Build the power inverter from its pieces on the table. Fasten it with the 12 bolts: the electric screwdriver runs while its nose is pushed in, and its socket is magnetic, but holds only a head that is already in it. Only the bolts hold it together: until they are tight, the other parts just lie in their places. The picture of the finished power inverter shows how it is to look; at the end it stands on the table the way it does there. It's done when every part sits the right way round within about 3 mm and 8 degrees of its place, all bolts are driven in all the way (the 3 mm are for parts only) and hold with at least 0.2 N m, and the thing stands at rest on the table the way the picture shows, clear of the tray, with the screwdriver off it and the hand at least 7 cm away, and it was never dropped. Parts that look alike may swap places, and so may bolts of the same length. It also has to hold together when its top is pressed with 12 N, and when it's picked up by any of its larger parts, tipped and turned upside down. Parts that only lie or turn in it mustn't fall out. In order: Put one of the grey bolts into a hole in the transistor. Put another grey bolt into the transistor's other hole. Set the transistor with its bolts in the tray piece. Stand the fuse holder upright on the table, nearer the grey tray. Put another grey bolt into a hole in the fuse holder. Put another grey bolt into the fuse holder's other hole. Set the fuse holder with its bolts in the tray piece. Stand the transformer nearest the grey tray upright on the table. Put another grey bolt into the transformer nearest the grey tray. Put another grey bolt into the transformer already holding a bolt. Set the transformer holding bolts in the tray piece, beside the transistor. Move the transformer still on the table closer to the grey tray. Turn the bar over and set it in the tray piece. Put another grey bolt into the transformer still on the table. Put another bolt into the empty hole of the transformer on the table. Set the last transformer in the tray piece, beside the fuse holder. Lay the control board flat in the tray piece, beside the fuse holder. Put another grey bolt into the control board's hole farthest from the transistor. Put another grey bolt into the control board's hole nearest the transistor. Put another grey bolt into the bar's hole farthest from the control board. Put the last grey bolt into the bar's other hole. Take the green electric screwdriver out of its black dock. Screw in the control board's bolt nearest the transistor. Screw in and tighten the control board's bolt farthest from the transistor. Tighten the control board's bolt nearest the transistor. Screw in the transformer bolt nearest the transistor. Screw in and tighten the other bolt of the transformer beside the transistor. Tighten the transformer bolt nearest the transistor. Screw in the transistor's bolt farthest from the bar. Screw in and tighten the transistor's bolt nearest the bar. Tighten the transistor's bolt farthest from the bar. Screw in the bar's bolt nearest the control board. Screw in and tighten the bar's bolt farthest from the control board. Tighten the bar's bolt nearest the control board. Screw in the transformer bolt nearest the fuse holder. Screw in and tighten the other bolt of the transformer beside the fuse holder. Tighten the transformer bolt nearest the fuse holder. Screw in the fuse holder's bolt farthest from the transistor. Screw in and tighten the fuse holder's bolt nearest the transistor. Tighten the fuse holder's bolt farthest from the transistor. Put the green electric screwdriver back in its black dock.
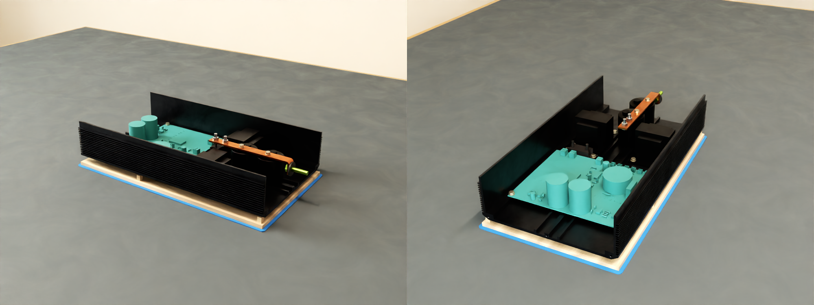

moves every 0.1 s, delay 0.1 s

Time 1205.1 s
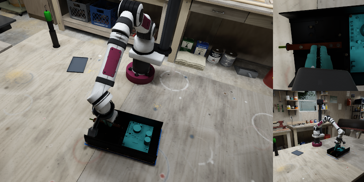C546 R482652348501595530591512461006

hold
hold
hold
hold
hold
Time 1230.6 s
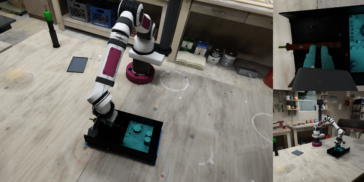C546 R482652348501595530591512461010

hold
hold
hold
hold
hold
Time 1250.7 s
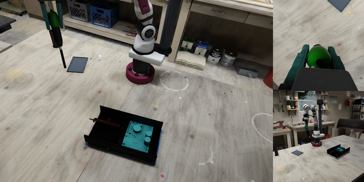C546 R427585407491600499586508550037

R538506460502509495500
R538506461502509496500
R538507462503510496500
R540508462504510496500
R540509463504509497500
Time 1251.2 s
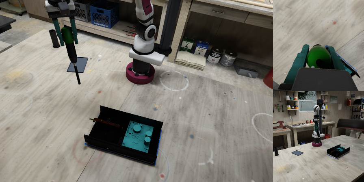C546 R447589387498600506594499535037

R540510464504509498500
R541511465504510498500
R542511467505510499500
R542511467505510500500
R543511468506510500500
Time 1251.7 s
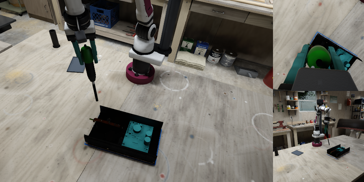C546 R468595368502599516598495518037

R544512469506510501500
R544513471506509502500
R543515473506509503500
R540515476505509504500
R535514479504508504500
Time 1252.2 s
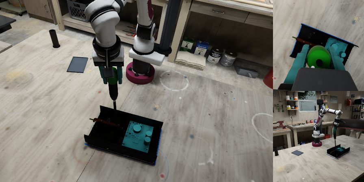C546 R491602353501596527600499501037

R525510484503506502500
R517507490502504501500
R509504495
hold
hold
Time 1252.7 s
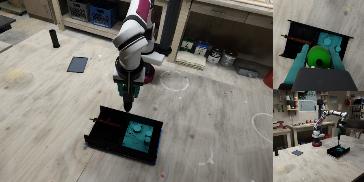C546 R500606347500595531600503493037

hold
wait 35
R500499501
R502501506
R504504513
R505508522
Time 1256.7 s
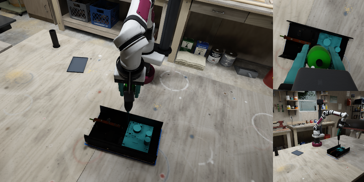C546 R501607349500595531600503493037

R504511528501500498500
R500514526500500496500
R495514521500500494500
R490512513499500492500
R487510507499500491500
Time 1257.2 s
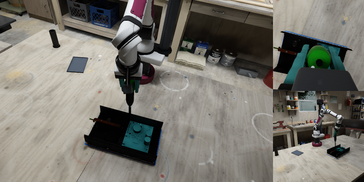C546 R500614361508595530600494493037

R487508504499500492500
R490507503499500493500
R495506503
R498505502
R500503501500500500500
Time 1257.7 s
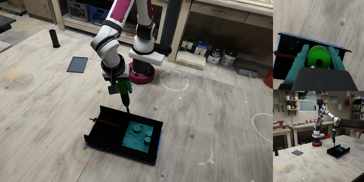C546 R496619363517594529598484493037

hold
hold
R500499500
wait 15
R501500500
hold
R501500500
hold
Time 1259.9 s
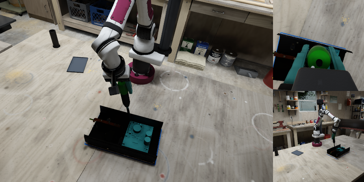C546 R496619363518594529598484493037

R500501500
R500501499
R500501499
R500501500
R501502500
R501502500
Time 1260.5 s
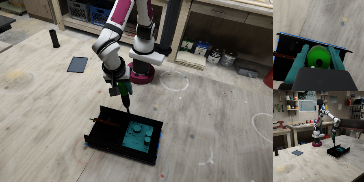C546 R496620363518594528598484493037

R500502500
R501502500
R504501499500500502500
R507500499500500504500
R508500499501500505500
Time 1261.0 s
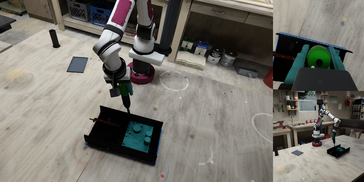C546 R498621363516594529599486493037

R508500499501500505500
R509500499501500505500
R509500499501500505500
R509501499501500505500
R508501499501500505500
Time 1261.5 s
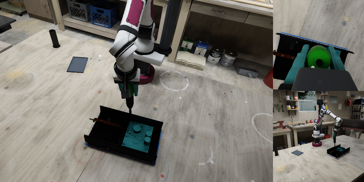C546 R502620362506595531600496493037

R508501499501500505500
R507501499500500504500
R504502499500500502500
R501503500
hold
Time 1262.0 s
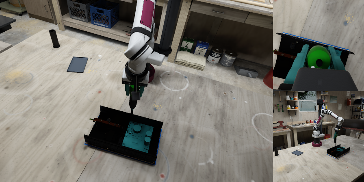C546 R505620361499595532600503493037

R501503500
R501503500
hold
hold
hold
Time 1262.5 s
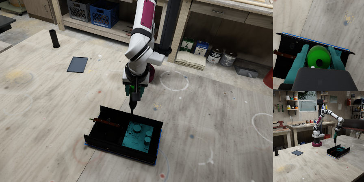C546 R505620361499595532600504493037

hold
hold
hold
hold
hold
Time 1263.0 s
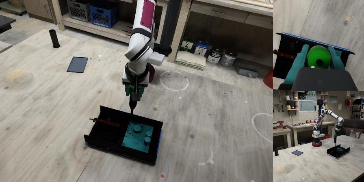C546 R505620361499595532600503493037

hold
hold
hold
hold
hold
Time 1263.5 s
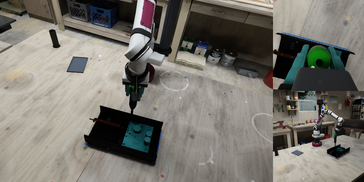C546 R505620361499595532600503493037

hold
hold
hold
hold
hold
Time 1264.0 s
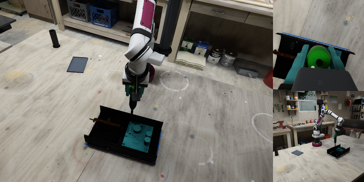C546 R505621361499595532600503493037

hold
hold
hold
hold
hold
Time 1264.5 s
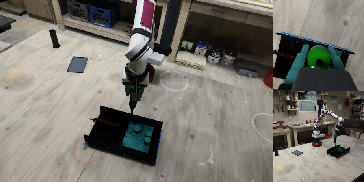C546 R505621361499595532600503493037

hold
hold
hold
hold
hold
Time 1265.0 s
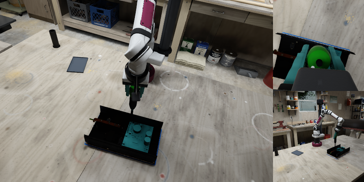C546 R505621361499595532600503493037

hold
hold
hold
hold
hold
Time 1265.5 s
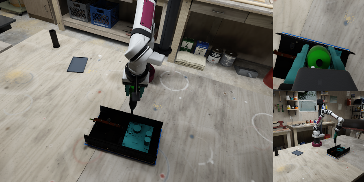C546 R505621361499595532600503493037

hold
hold
hold
hold
hold
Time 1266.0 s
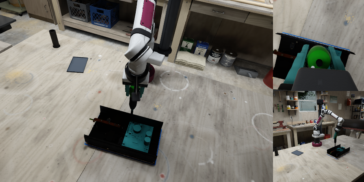C546 R505621361499595532600503493037

hold
hold
hold
hold
hold
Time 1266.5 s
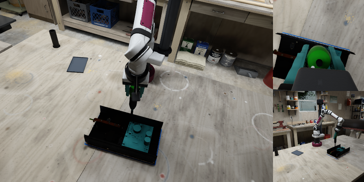C546 R505621361499595532600503493037

hold
hold
R500500500
R500499500
R500498500
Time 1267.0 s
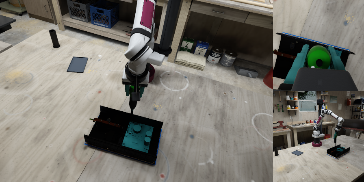C546 R505620361499595532600503493037

hold
hold
hold
hold
hold
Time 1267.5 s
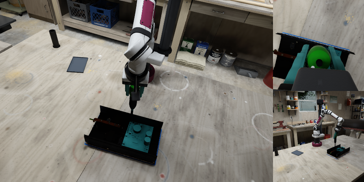C546 R505620361499595532600503493037

hold
hold
hold
hold
hold
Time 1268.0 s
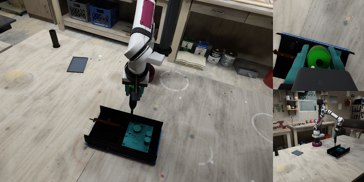C546 R505620361499595532600503493037

hold
hold
hold
hold
hold
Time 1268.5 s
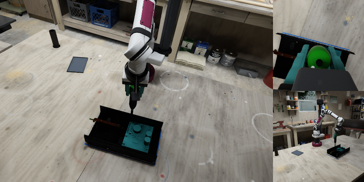C546 R505620361499595532600503493037

hold
hold
hold
hold
hold
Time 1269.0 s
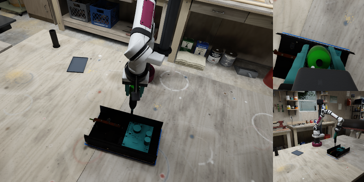C546 R505620361499595532600503493037

hold
hold
hold
hold
hold
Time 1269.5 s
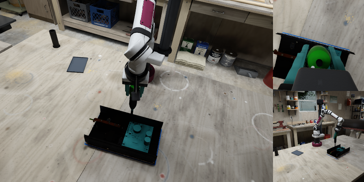C546 R505620361499595532600503493037

hold
hold
hold
hold
hold
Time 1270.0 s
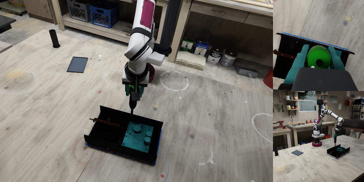C546 R505620361499595532600503493037

hold
hold
hold
hold
hold
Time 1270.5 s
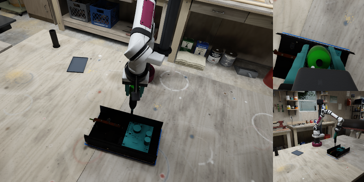C546 R505620361499595532600503493037

hold
hold
hold
hold
hold
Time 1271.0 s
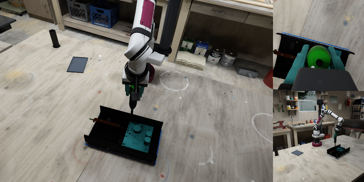C546 R505620361499595532600503493037

hold
hold
hold
hold
hold
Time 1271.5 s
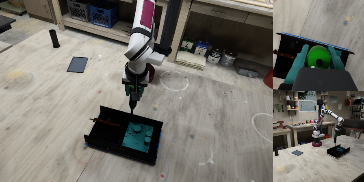C546 R505620361499595532600503493037

hold
hold
hold
hold
hold
hold
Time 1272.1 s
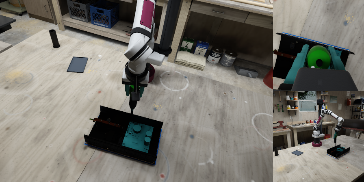C546 R505620361499595532600503493037

hold
R501498500
R501497500
R501494500
R501490499500499499500
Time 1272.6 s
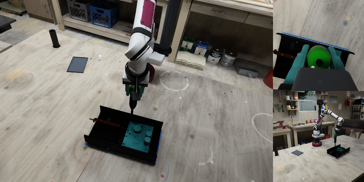C546 R505620361499595532600503493037

R502488497500496499500
R505486493499489499500
R509485489497480499500
R513485484496472498500
R516487480496466498500
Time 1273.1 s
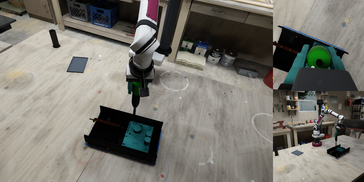C546 R508613357494596528599502515037

R517489478496462498500
R518490478496461498500
R518490478497461499500
R518492477498461500500
R518494477498461501500
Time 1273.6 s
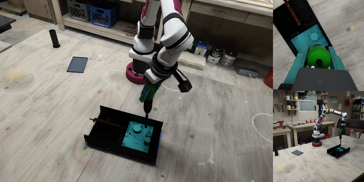C546 R518607345481597513566503575037

R519495477499461502500
R518496477499461503500
R518498478500462504500
R517499479501465504500
R514499483501470504500
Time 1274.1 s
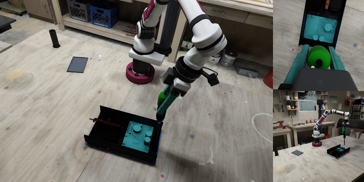C546 R528606333472596496500504600037

R510499488500479502500
R506499493500488501500
R502500496500495501500
R500500499
hold
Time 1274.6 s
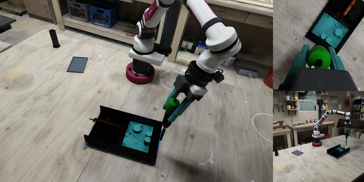C546 R532606328470595489472503596037

hold
R500499500500500500500
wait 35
R497500497
R492502494
R486506488
R482509483500500501500
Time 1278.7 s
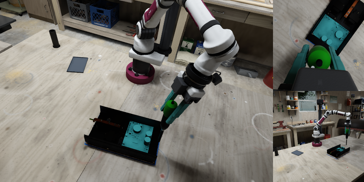C546 R529607325471595489473503596037

R484512482500500503500
R489513483501500505500
R499511487501500507500
R508509491502499509500
R514507493502499510500
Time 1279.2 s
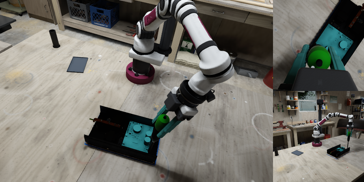C546 R525614318461592492473497596037

R516507494502500510500
R516506494502500510500
R515506495503500510500
R513507495502500508500
R510507496501500506500
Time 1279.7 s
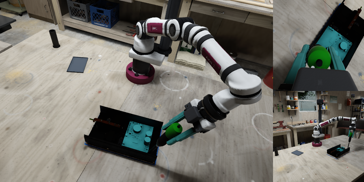C546 R533617315445584496474488596037

R505505497501500504500
R501504498
R499503498
hold
hold
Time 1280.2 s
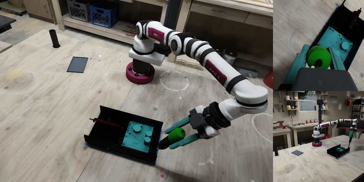C546 R534620314442582497474486596037

R500500500
hold
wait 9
R500499500500500501500
hold
hold
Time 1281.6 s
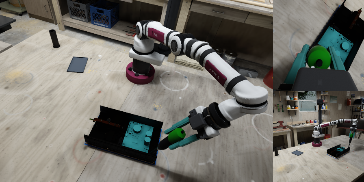C546 R534620313442581497474486596037

hold
hold
R499500500
hold
R499500501
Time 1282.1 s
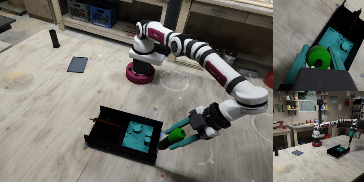C546 R534620313442581497475485596037

R499500501
R499501500
R500501500
R500501500
R500501500
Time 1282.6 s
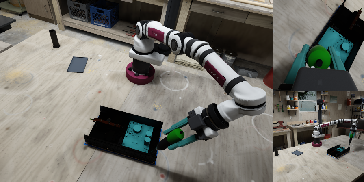C546 R534621314442581497475485596037

R499502500
R499502500
R499502500
R497502500500499499500
R494501501499499497500
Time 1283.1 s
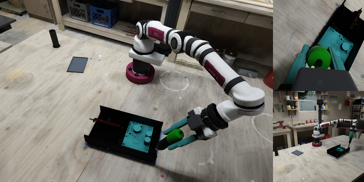C546 R533622314442581497474485596037

R493499502499500495500
R492499502498500495500
R492499502498500495500
R492499502499500495500
R492500502499500495500
